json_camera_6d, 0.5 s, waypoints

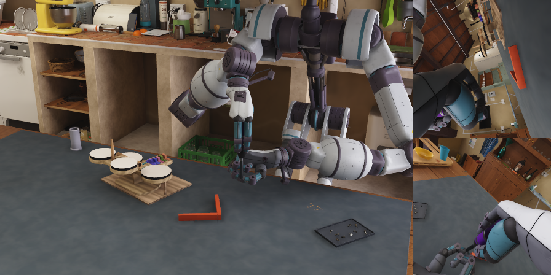R 107 20 1442, -1 93 38, -10 37 -92, 25, tips 21 34 153, 33 80 154, 9 80 154. L 103 127 1480, -41 45 -79, 89 38 -25, 0, tips 26 -50 133, 28 -64 135, 9 -55 82. Base. Camera 1547, 0 -93 -37
{"right": {"position": [0.107, 0.020, 1.442], "rotation": [0.995, 0.048, -0.093, -0.104, 0.374, -0.921], "gripper": 0.025, "thumb": [0.021, 0.034, 0.153], "index": [0.033, 0.080, 0.154], "middle": [0.009, 0.080, 0.154]}, "left": {"position": [0.103, 0.127, 1.480], "rotation": [-0.187, 0.805, 0.562, 0.891, 0.380, -0.248], "gripper": 0.000, "thumb": [0.026, -0.050, 0.133], "index": [0.028, -0.064, 0.135], "middle": [0.009, -0.055, 0.082]}, "base": [0.000, 0.000, 0.000]}

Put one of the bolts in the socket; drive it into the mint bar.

{"right": {"position": [0.106, 0.014, 1.442], "rotation": [0.994, 0.049, -0.093, -0.105, 0.373, -0.922], "gripper": 0.011, "thumb": [0.024, 0.057, 0.146], "index": [0.031, 0.069, 0.151], "middle": [0.009, 0.069, 0.150]}, "left": {"position": [0.105, 0.127, 1.480], "rotation": [-0.137, 0.832, 0.538, 0.906, 0.324, -0.271], "gripper": 0.000, "thumb": [0.025, -0.054, 0.131], "index": [0.028, -0.063, 0.134], "middle": [0.009, -0.055, 0.083]}, "base": [0.000, 0.000, 0.000]}
